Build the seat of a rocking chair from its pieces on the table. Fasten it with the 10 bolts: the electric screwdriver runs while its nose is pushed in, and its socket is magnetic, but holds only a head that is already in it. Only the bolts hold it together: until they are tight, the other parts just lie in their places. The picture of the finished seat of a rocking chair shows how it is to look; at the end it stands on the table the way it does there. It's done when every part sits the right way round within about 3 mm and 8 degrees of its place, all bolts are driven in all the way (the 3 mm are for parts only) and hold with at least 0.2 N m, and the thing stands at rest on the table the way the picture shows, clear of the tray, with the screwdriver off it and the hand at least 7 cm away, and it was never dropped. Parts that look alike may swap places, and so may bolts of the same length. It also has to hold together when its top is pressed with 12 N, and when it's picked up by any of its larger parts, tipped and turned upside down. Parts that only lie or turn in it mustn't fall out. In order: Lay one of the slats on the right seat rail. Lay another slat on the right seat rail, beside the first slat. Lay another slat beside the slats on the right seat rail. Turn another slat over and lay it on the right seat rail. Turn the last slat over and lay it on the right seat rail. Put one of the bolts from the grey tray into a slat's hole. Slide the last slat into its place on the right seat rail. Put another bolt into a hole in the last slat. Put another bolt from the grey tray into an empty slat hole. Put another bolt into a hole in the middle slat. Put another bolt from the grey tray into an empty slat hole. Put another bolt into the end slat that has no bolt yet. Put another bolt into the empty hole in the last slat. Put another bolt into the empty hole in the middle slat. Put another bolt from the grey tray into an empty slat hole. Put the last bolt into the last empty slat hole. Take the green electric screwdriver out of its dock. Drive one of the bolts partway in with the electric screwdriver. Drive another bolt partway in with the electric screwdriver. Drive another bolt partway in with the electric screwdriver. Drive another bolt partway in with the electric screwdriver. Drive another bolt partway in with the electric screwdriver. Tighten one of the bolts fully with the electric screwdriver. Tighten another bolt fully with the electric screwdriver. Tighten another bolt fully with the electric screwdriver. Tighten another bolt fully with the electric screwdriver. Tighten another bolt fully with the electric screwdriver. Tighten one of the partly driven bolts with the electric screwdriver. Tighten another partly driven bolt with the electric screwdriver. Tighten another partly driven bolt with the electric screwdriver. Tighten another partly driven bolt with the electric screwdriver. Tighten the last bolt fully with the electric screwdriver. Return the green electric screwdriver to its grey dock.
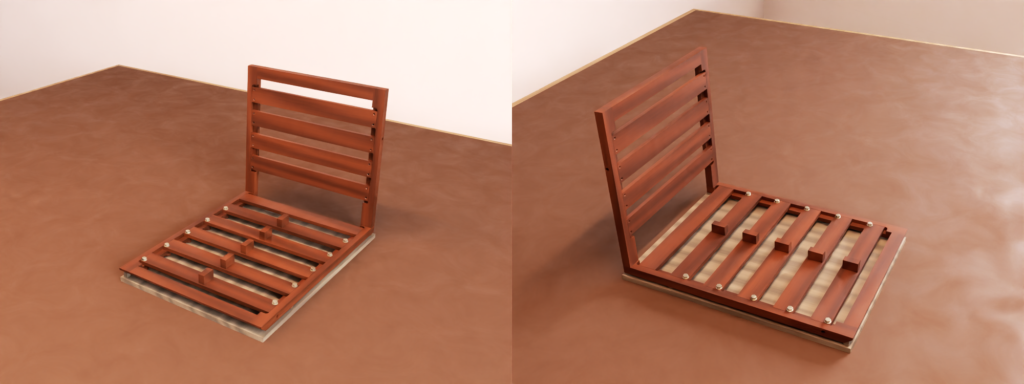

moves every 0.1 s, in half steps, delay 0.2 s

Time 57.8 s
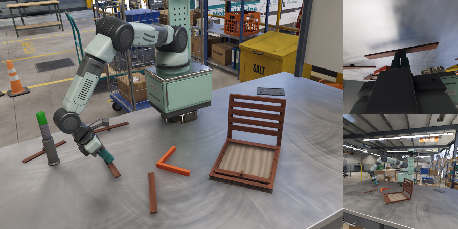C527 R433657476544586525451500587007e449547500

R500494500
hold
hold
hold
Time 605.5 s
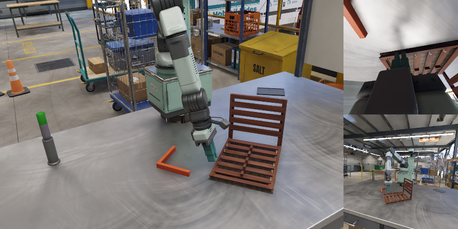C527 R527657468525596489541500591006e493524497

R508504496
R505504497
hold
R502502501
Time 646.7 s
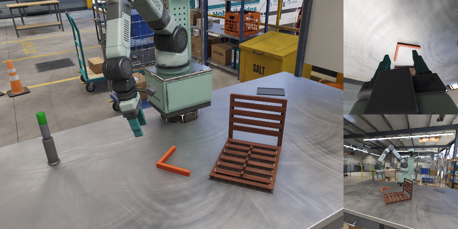C527 R462626476521598505507494600062e460505522

R410466536501482498500
R409466534498482499500
R413468535496480499500
R409466534496478501500
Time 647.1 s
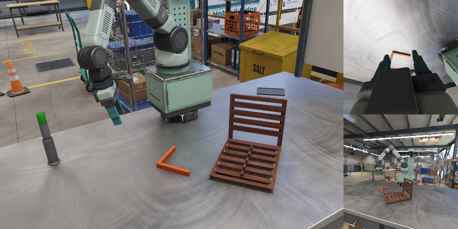C527 R443618485522597508494494600062e453502531

R404466530494476500500
R402470525493472502500e462508534
R401474520492468504500
R402474510489462507500
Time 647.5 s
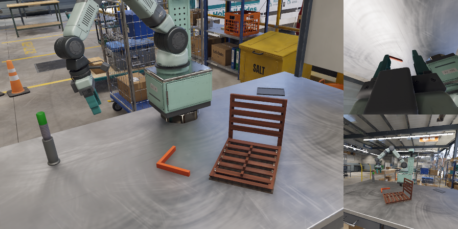C527 R423610492521598507477498597062e447501539

R402476504489460509500
R399480499491456510500
R394484495490452511500
R402490491490454511500
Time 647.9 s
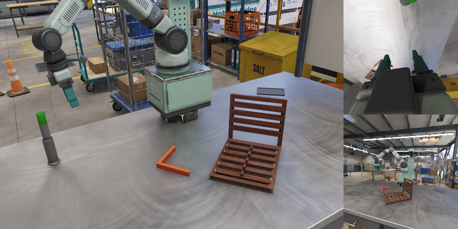C527 R401605494514599505449503586062e439504544

R411498488492458512500
R428506487496464513500
R443512488496472511500e473532498
R461516491498480508500
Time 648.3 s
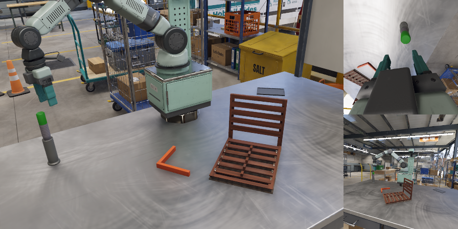C527 R380603492505600501424503564062e431512545

R480516496499490504500
R492512498499496502500
hold
hold
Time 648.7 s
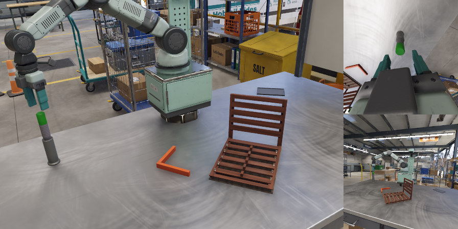C527 R373606490501600500416500554062e426518544

hold
hold
hold
hold
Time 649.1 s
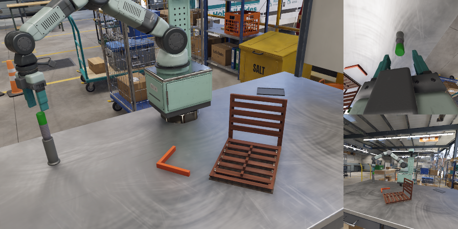C527 R373607490500600500416500554062e426518544

hold
hold
hold
hold
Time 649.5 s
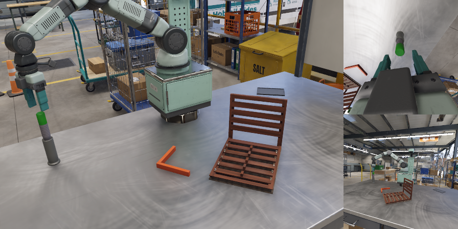C527 R373607490500600500416500554062e426518544

hold
hold
hold
R499506497
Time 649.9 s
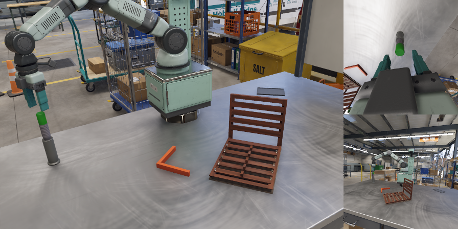C527 R373607490500600500416500554062e426518544

R499512496
R501522496
R501532496500500500488
R501546496
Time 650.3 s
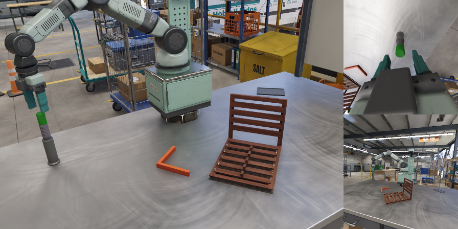C527 R373608489500600500416500554062e426519543

R501556496500500500484
R501558498
R500556500500500500496
R500550500
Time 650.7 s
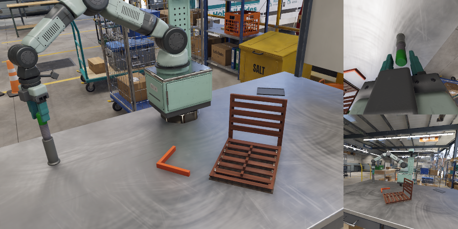C527 R373619489501600500416500554046e424523541

R503544499
R500532500
R499522502
R499514502
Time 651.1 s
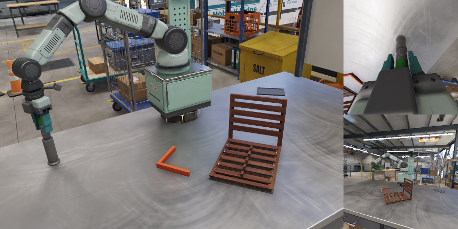C527 R373630489501600501416500554042e421528539

R499510502499500502503
hold
R500502500
R500502500500500500460
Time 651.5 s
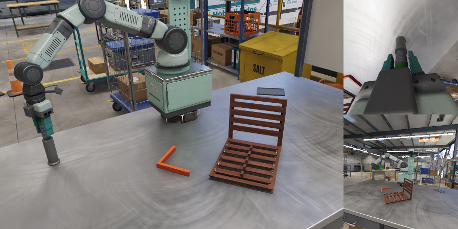C527 R373632489500600500416500554042e421530539

R500502500501500498460
R500502500501500498460
R500502500500500500460
R500502500500500500469
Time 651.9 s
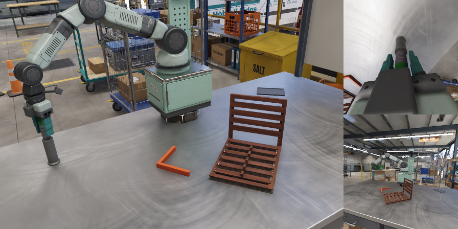C527 R373632489500600500416500554038e421530539

hold
hold
hold
hold
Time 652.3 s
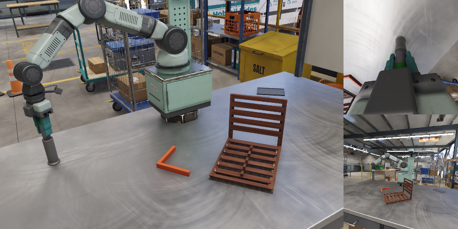C527 R373632489500600500416500554030e421530539

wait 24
R502498501
R500490500
R500478500
R500468500
R499464502
R499464502e505482512
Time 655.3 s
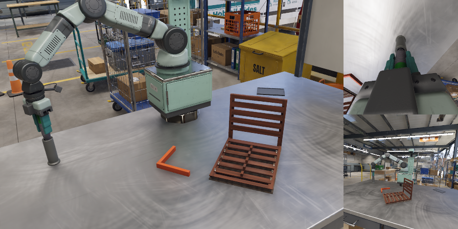C527 R373630489501600500416500554030e421529539

R499464502
R498460499
R499458497
R501458498
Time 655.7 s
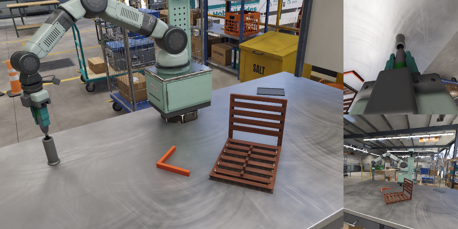C527 R373622489500600500416500554030e422525541

R500456500
R500454500
R502448501
R502448501
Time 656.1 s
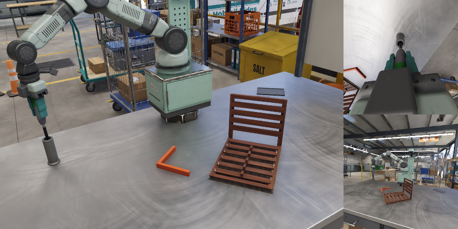C527 R373613489500600500416500554030e424521542

R518448502497496503500
R544452502496492507500
R570460506492488512500e555424537
R589476510489486513500
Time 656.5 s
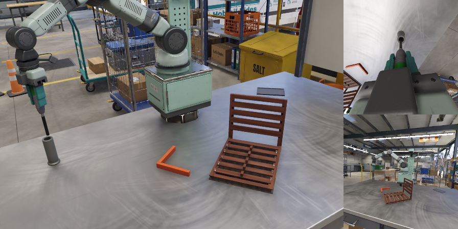C527 R376602489499600499415499552030e428515544

R598490509489482513500
R602496504490480511500
R603500500490478511500
R602500497492478510500
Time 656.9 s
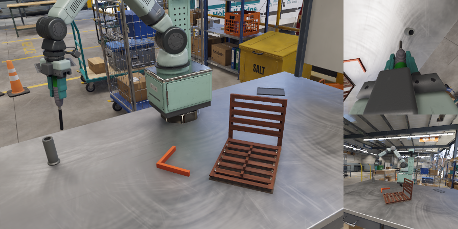C527 R396598491489599490409494542030e442499552

R606504492493476508500
R609508489494474506500
R607510486494474504500
R607510486497472503500
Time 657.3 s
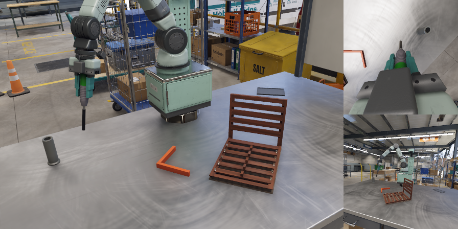C527 R419598490484597481404489526030e457489555

R607510486497470503500e534488498
R606510486499468502500
R606510486500468500500
R608512485500468500500
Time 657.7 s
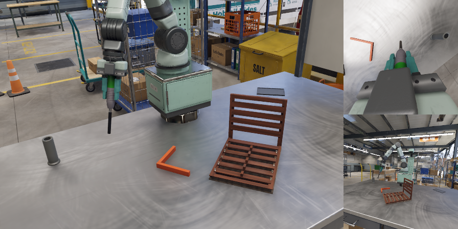C527 R442601487486596475401486505030e467485555

R610514485502466501500
R611514488504464499500
R609514489507464498500
R604514492509466499500
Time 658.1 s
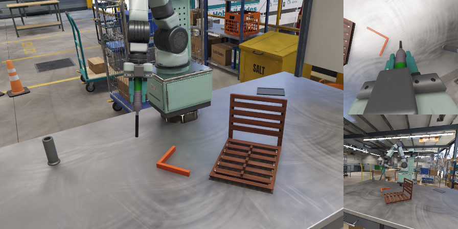C527 R466604484492596473403486479030e473484552

R606514492509464499500
R606516499509464499500
R609516502510462501500e511514459
R608516505510464501500
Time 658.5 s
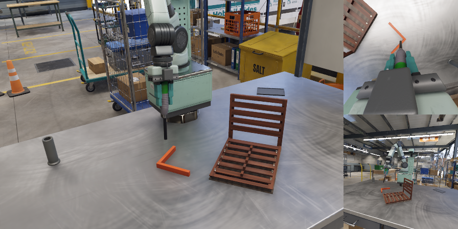C527 R489607482499598478412489453030e477486545

R606518509510464501500
R608520512512464502500
R606522516512464502500
R606526522511464504500
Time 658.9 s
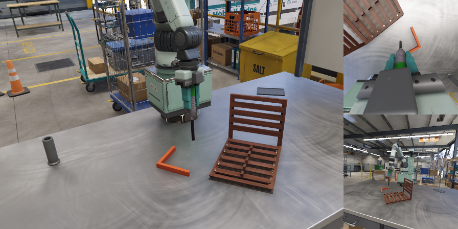C527 R513611484502599487429492430030e481489536

R593528526511468504500e537534445
R582530527511472504500
R562532522508478502500
R543532516506484502500
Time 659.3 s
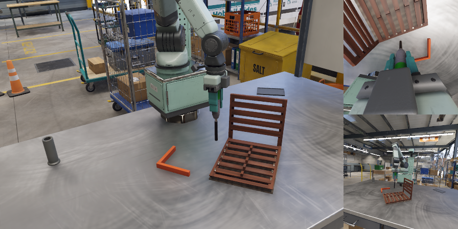C527 R534617489501600496449498414030e489496523

R529528509504490501500
R515522505
R504512499
hold
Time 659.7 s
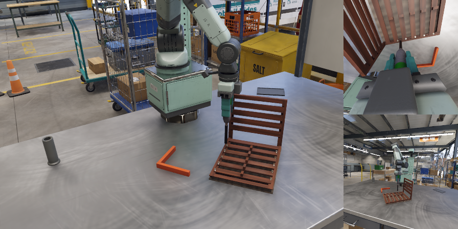C527 R543624492500600500459500409030e496502515

R500498500
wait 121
R503500505
R503502509
R505502510
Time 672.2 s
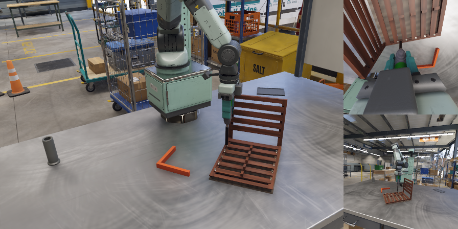C527 R543625492500600500459500409030e497503514

R505500510
R503500509
R501502509
hold
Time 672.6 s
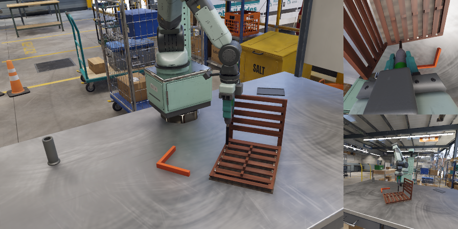C527 R544626494500600500459500409030e499503515

R499500502
R498502499
R498504499
R501504498
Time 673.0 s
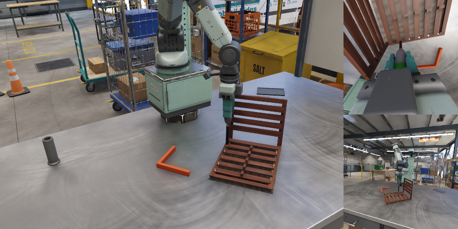C527 R545626495500600500459500409030e499502515

hold
R500502500
hold
hold
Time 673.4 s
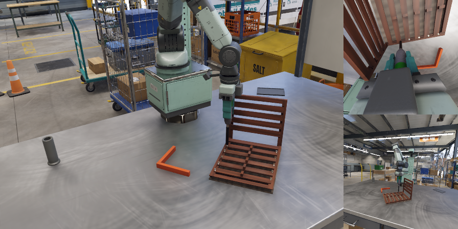C527 R545627495500600500459500409030e500503514

hold
hold
hold
hold
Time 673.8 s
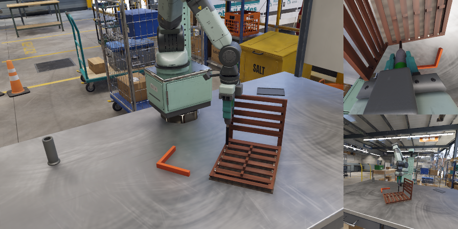C527 R545627495500600500459500409030e500503515

hold
hold
R500504500
R500506500
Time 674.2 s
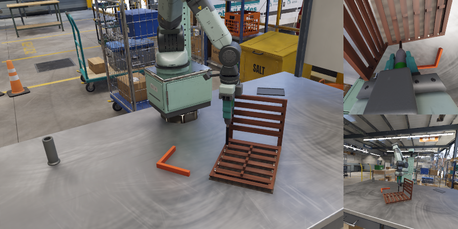C527 R545627495500600500459500409030e500503515

R501506498
R501508498
hold
R500508500
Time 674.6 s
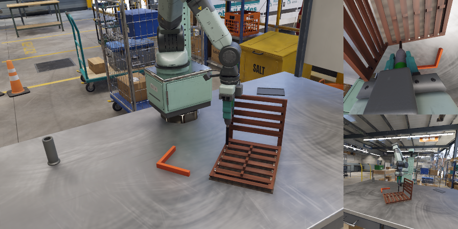C527 R545627495500600500459500409030e500503514

R500506500
hold
hold
R500502500
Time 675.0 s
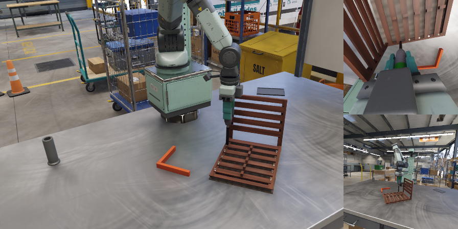C527 R545628495500600501459500409030e500504514

R500498500
hold
hold
hold
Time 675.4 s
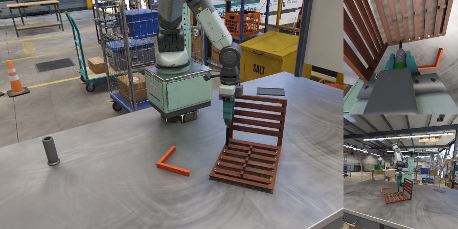C527 R545628495500600501459501409030e500503514

hold
hold
hold
hold
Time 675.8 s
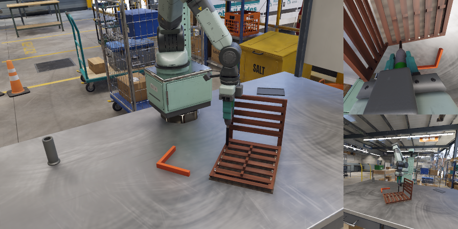C527 R545628495500600501459500409030e500503514

hold
hold
R500506500
R500508500
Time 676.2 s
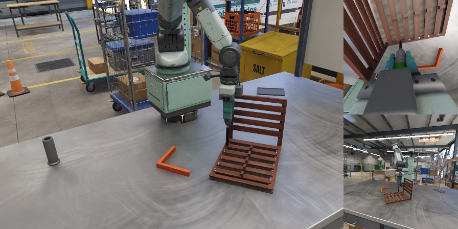C527 R545628495500600500459500409030e500503514

R500508500
hold
hold
hold
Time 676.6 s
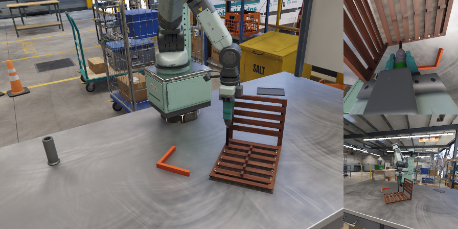C527 R545628495500600500459500409030e500504514

hold
hold
hold
hold
